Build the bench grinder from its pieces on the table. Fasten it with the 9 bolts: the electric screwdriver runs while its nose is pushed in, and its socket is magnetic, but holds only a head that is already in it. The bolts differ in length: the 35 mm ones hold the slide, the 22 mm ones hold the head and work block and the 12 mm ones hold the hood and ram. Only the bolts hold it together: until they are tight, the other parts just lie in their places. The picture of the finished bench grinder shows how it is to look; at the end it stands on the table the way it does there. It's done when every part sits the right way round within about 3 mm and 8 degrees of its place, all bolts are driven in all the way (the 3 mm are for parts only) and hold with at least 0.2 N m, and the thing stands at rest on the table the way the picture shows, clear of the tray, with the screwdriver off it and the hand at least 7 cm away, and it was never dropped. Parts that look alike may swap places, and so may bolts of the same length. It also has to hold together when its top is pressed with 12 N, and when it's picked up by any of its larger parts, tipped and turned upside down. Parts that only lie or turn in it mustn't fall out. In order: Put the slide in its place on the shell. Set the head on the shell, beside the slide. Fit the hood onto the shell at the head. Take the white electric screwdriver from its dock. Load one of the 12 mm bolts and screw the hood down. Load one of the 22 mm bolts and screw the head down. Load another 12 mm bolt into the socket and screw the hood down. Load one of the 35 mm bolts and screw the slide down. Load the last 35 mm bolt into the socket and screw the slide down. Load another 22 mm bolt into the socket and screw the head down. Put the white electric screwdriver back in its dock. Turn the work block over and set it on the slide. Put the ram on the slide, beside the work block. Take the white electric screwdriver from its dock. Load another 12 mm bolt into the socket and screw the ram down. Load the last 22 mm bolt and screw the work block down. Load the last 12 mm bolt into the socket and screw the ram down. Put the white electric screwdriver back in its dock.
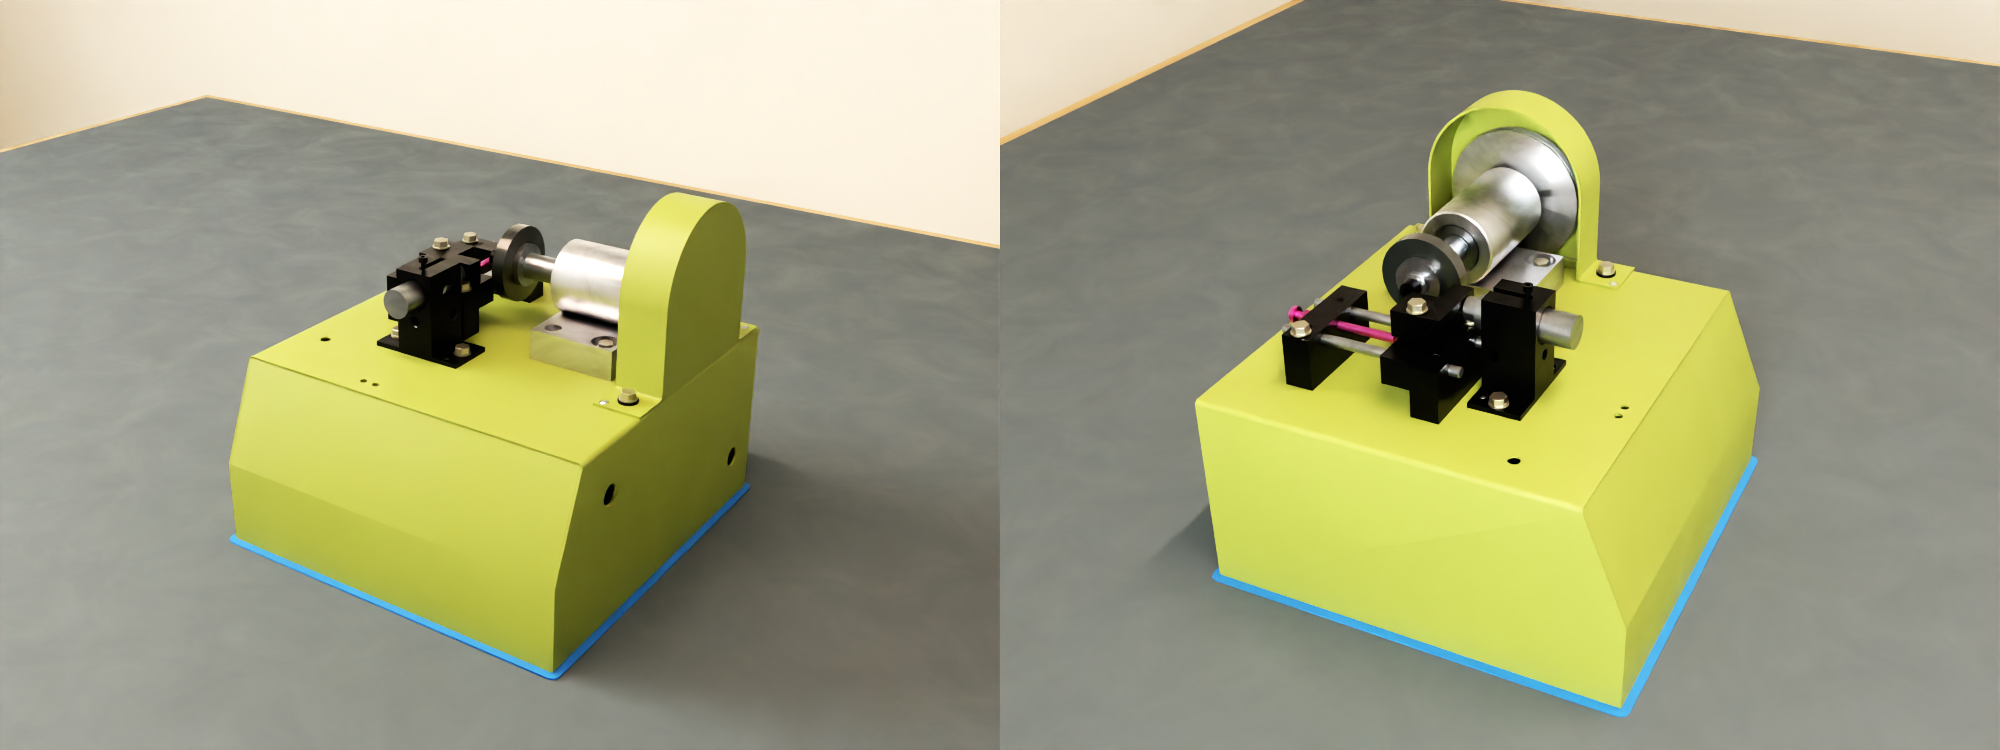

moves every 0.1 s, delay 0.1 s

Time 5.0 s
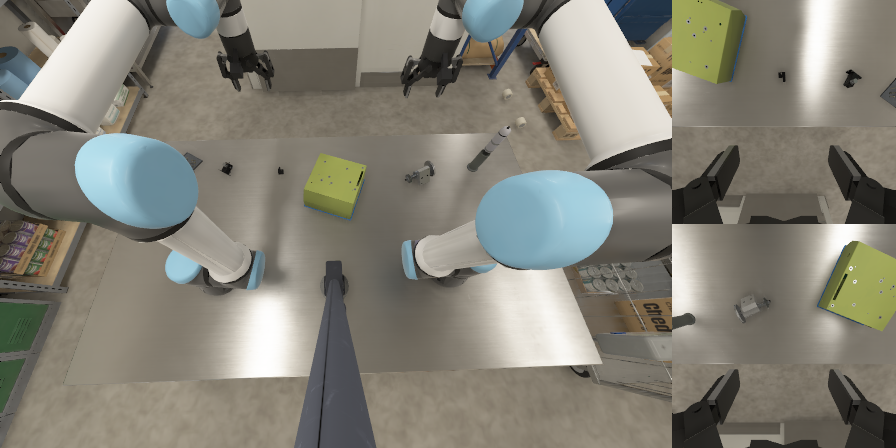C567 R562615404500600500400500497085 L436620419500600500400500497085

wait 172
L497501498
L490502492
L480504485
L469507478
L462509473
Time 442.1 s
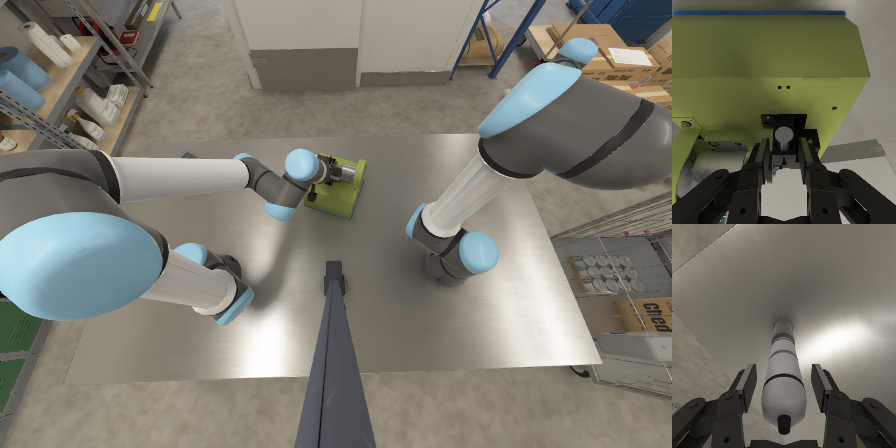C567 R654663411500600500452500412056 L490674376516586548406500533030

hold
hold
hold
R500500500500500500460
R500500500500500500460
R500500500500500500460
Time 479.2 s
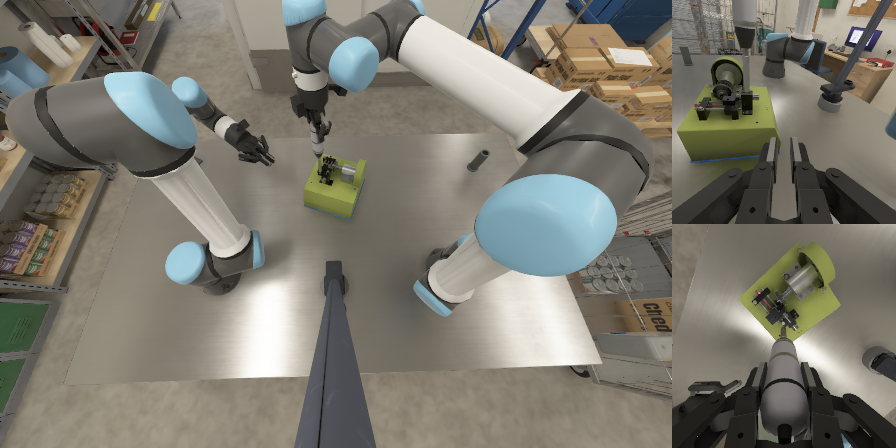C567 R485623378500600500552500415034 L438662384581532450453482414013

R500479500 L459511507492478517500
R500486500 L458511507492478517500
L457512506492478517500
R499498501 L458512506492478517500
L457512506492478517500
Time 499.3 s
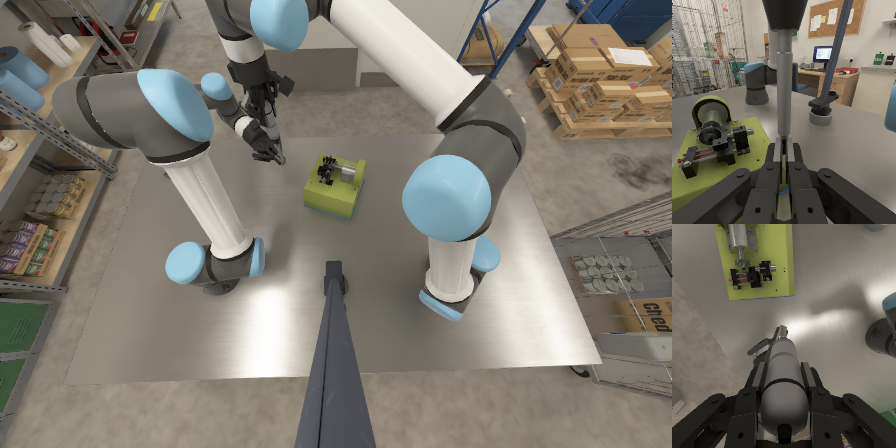C567 R454611379500600500452500412034 L452659381572512431431500428003

R499500501500473500500
R500500501500450500500
R500500501500445501500
R500500501500444501500
R500500501500446501500
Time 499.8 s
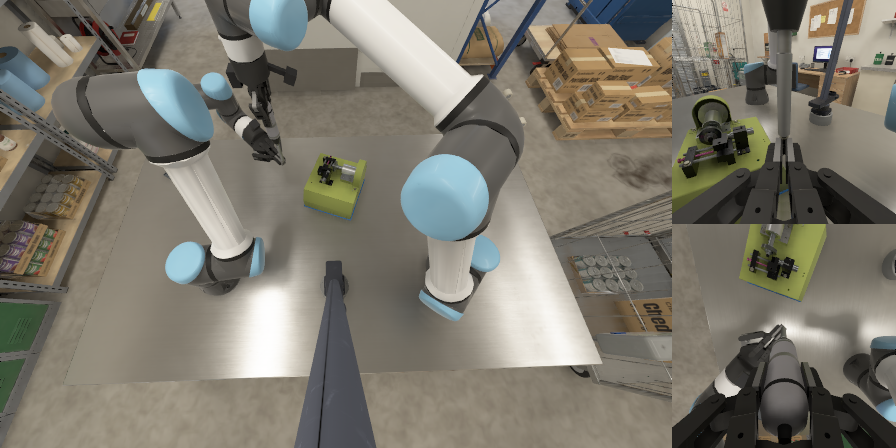C567 R454611379501600499511499401034 L452659381572512431431500428003

R501499500500482501500
R501499499500527500500
R500498499500551500500
R500498499500557500500
R500498499500557500500
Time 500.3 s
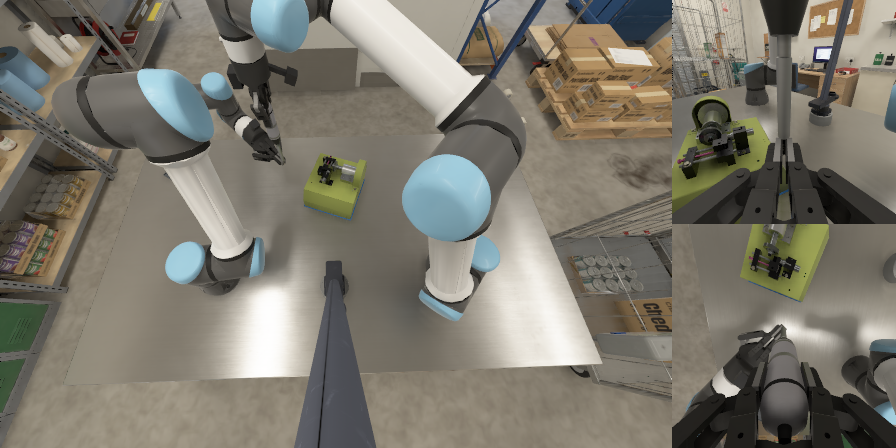C567 R454612379500600499491499400034 L452659381572512431431500428003

R500498499500552500500
R499498500500517500500
R500499500500473500500
R500499501500449500500
R500499501500443500500
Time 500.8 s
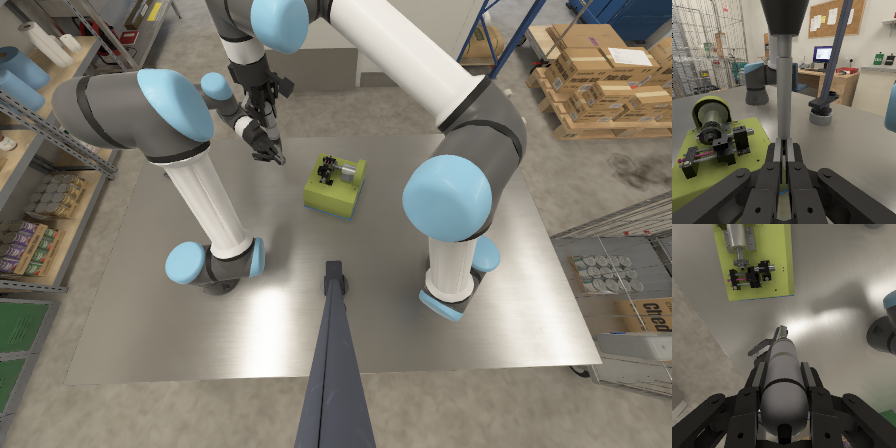C567 R454612379500600500468500405034 L452659381572512431431500428002

R499499501500443500500
R500499501500447500500
R500499500500467500500
R501499500500493501500
R501499499500504500500
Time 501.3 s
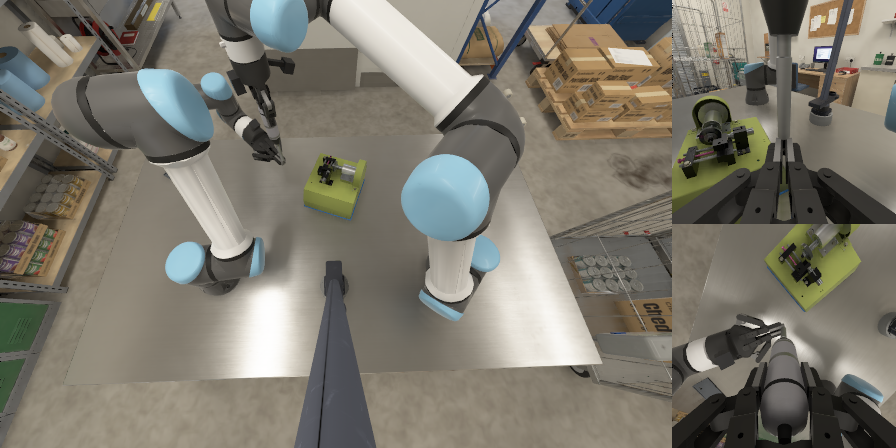C567 R454612379501600500549499413034 L452659381572512431431500428002

R500499500
hold
hold
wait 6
L500500500500500500514
L500500500500500500511
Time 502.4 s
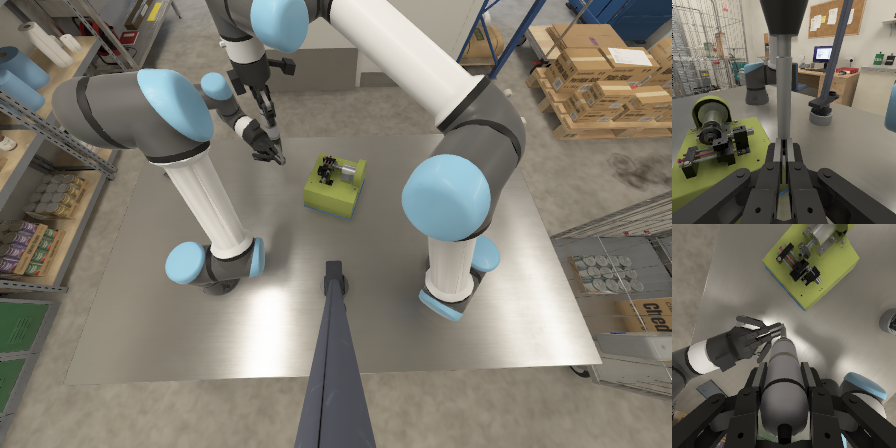C567 R454612379500600500545499411034 L452659381572512432431500428002

hold
hold
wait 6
R501498499
R504497496
R509495495
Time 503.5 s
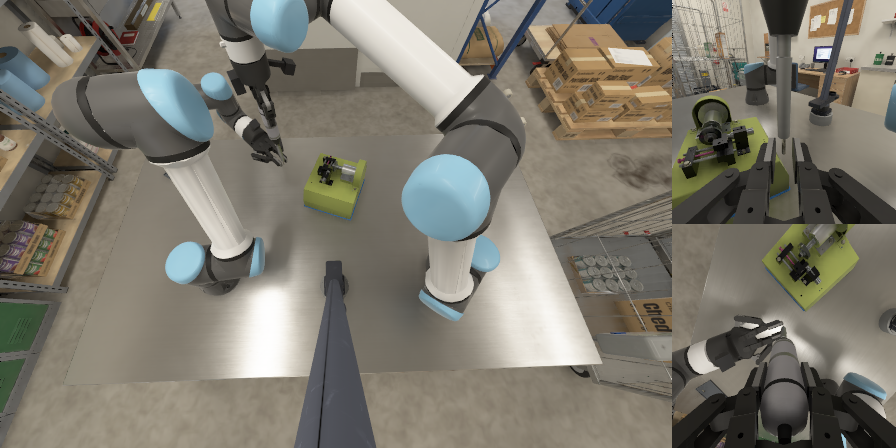C567 R454612379501600500545499411034 L452659381572512432431500428017

R517493495500499500500
R527493499500498500500
R537495507500497500500
R542498515500497500500
R544499517500497500500
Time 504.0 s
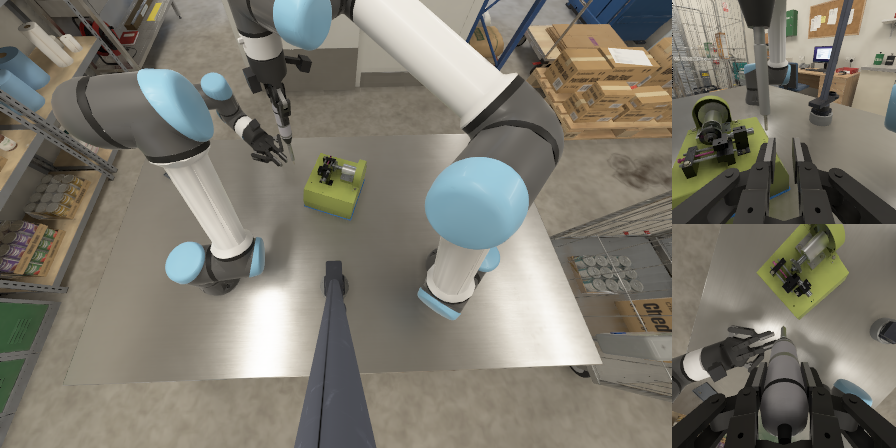C567 R466609379500600500548500412034 L452659381572512432431500428017

R543502516500497500500
R537509514
R527517511501498499500
R516522506
R507522502
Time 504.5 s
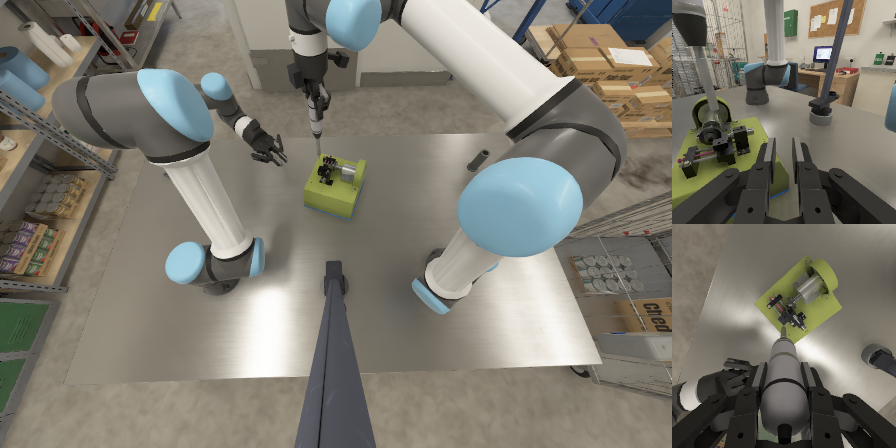C567 R486614387500600500552500415034 L452659381572512432431500428017

R502518500500500500500
R500512500
R499505500
hold
hold
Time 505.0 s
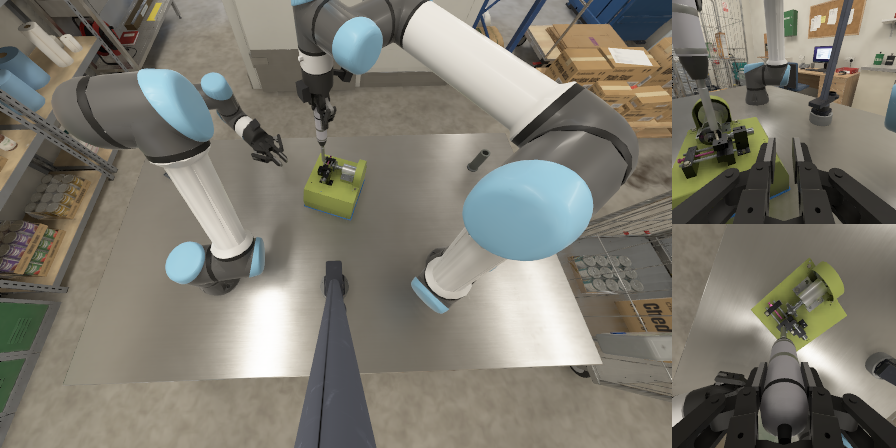C567 R488623387500600500552500415034 L452659381572512432431500428017

hold
hold
hold
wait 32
R501500500
R501501500
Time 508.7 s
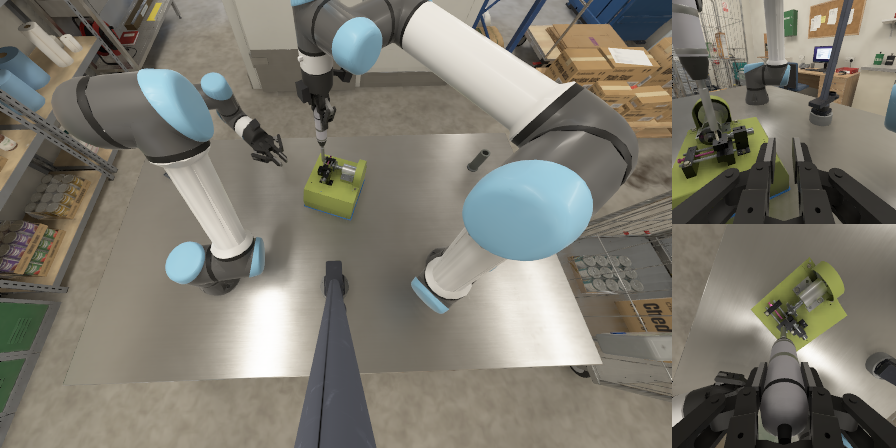C567 R488623387500600500552500415034 L452659381572512432431500428017

R501502499
R501502499
hold
R500500500
R500501500
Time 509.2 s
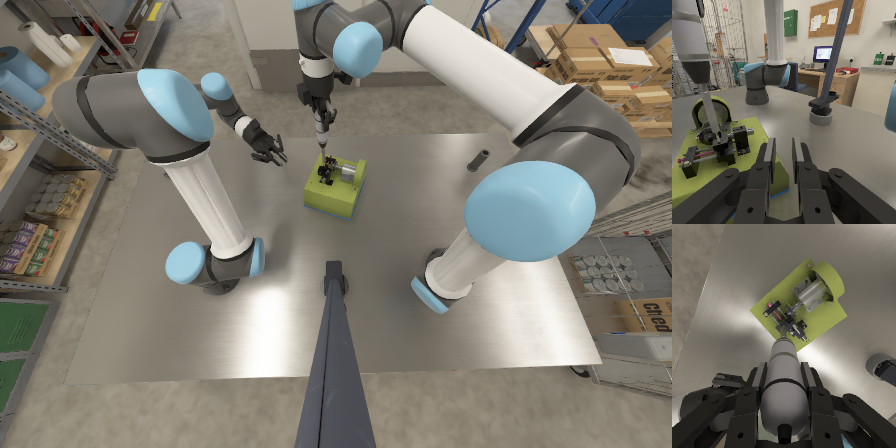C567 R489624387500600500552500415034 L452659381572512432431500428017

R500503500
R500504500
R500504500
R500504500
R500503500
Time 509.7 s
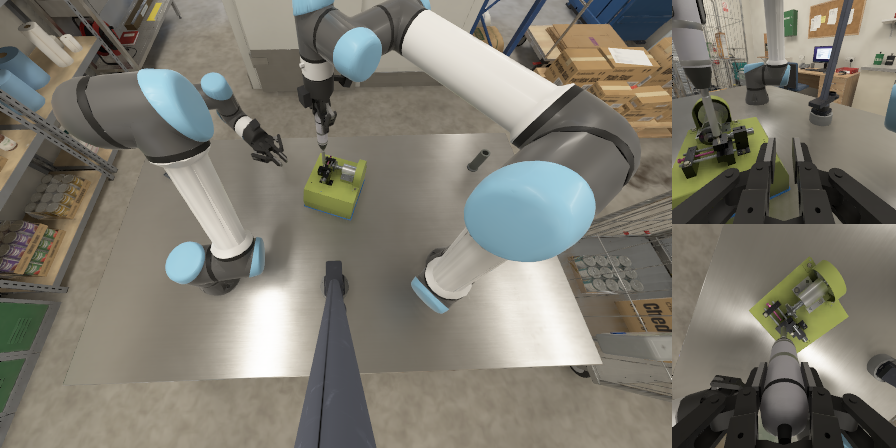C567 R489626387500600500552500415034 L452659381572512432431500428017

R500503500
R500503500
R500504500
R500504500
R500499500
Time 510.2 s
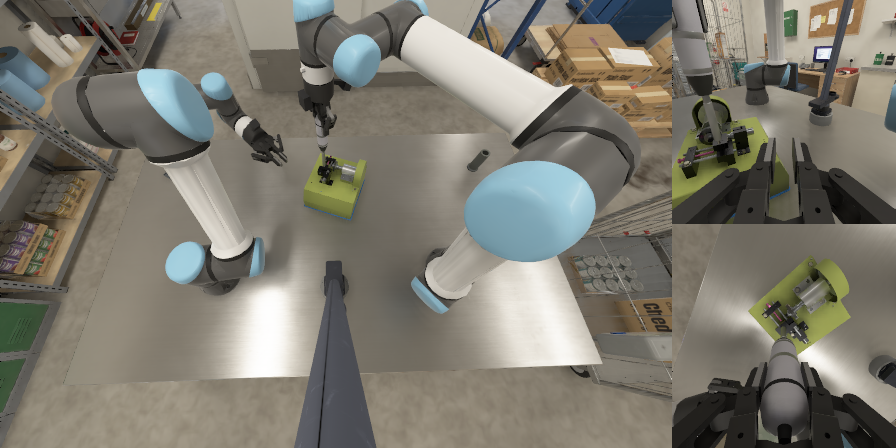C567 R489629387500600500552500415034 L452659381572512432431500428017

hold
hold
hold
hold
hold
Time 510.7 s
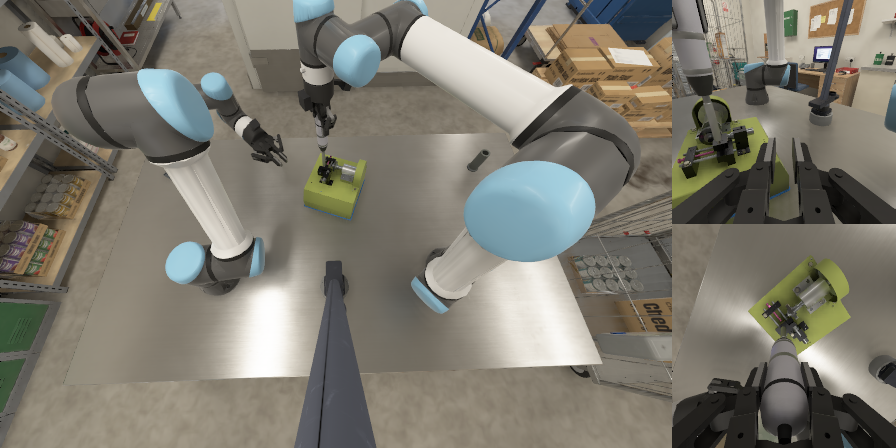C567 R489628387500600500552500415034 L452659381572512432431500428017

hold
R500502500
R500503500
R500503500
R500503500
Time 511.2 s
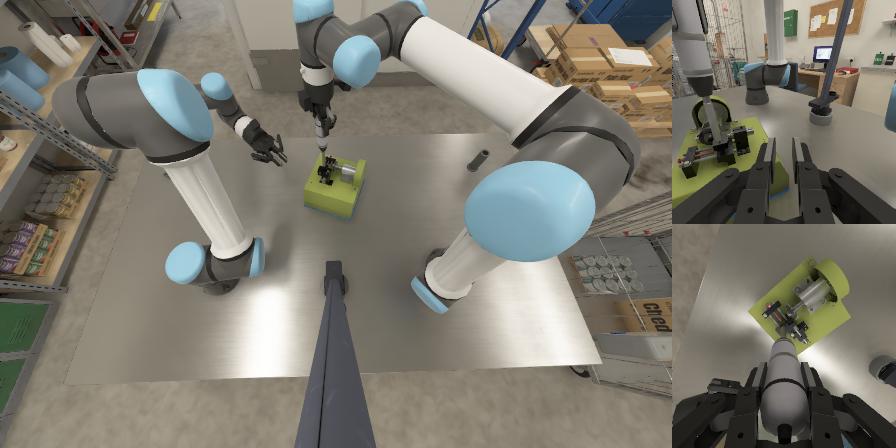C567 R489629387500600500552500415034 L452659381572512432431500428017

R500504500
hold
hold
R500503500
R500504500
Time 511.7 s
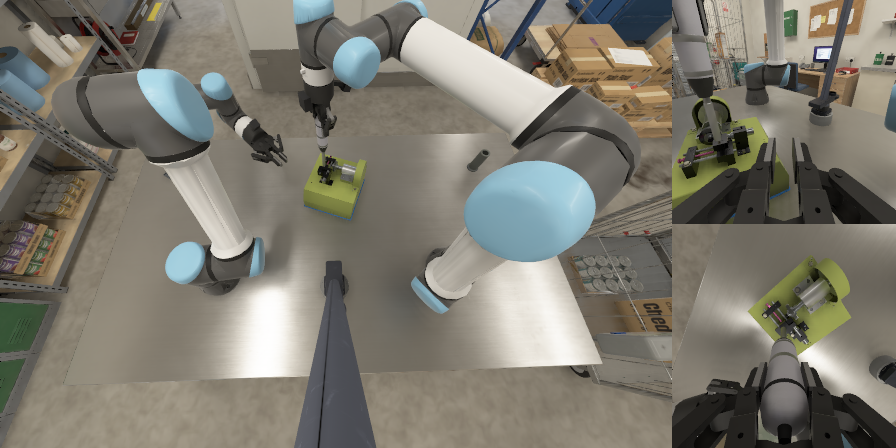C567 R489629387500600500552500415034 L452659381572512432431500428017

hold
hold
R500504500
hold
hold
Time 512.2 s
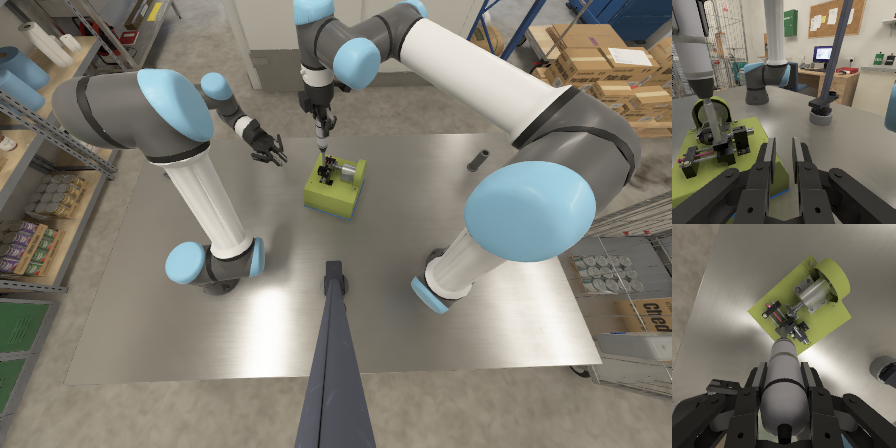C567 R489630387500600500552500415034 L452659381572512432431500428017

hold
R500504500
hold
hold
R500504500
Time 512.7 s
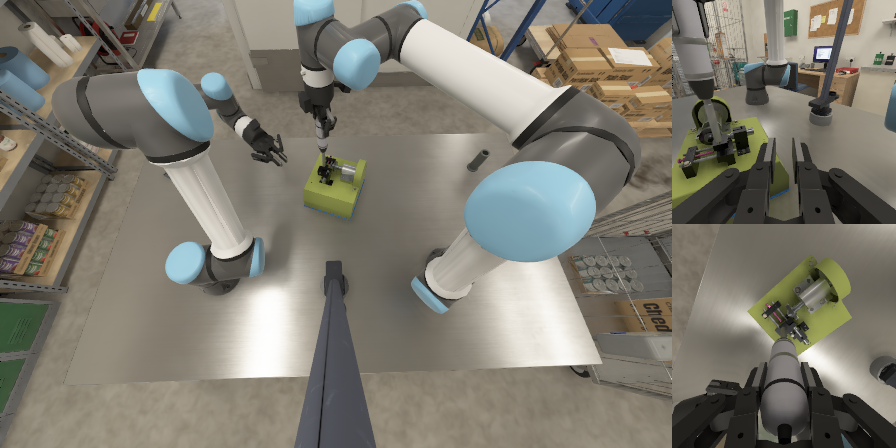C567 R489630387500600500552500415034 L452659381572512432431500428017

hold
hold
R500504500
hold
hold
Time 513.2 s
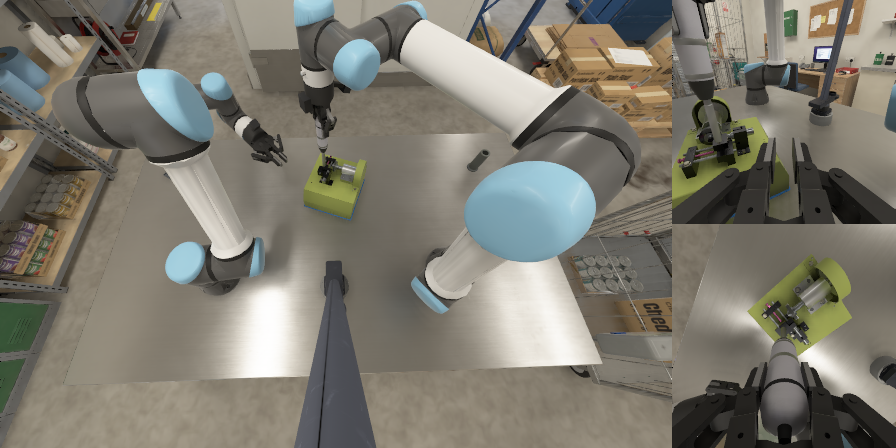C567 R489630387500600500552500415034 L452659381572512432431500428017

R500504500
hold
hold
hold
R500504500
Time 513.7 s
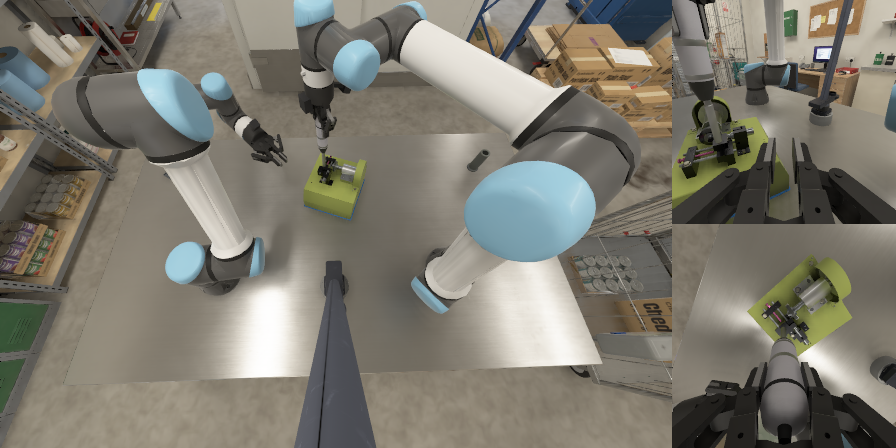C567 R489630387500600500552500415034 L452659381572512432431500428017

hold
R500504500
R500504500
hold
R500504500
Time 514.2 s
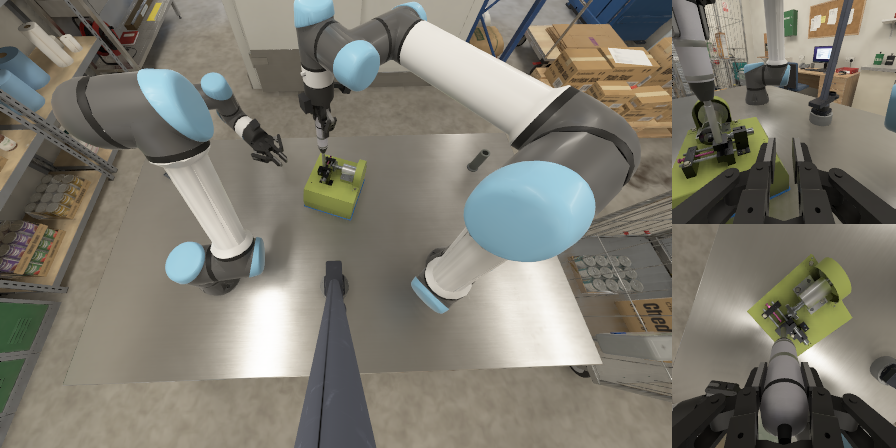C567 R489630387500600500552500415034 L452659381572512432431500428017

R500505500
hold
hold
hold
hold
